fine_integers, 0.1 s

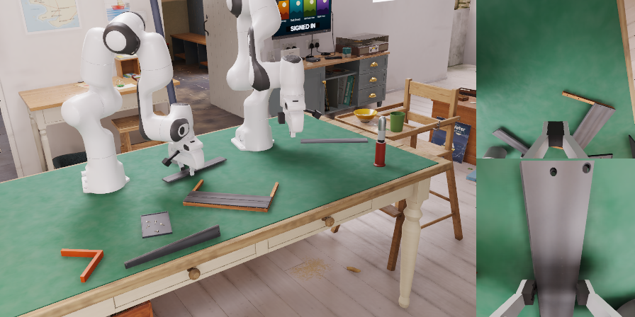R 163 -52 23, 0 0 -100, -98 -21 0, 46. L 469 261 199, 0 0 -100, 90 -43 0, 0. Camera 1823 -744 797, -81 45 -38, 51 86 -5
16296,-5200,2260,24381,-19781,17,4587,46948,26082,19871,26522,16751,26,0

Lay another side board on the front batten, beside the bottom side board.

16304,-5101,4660,24399,-19794,0,4334,46949,26086,19888,26519,16755,31,359
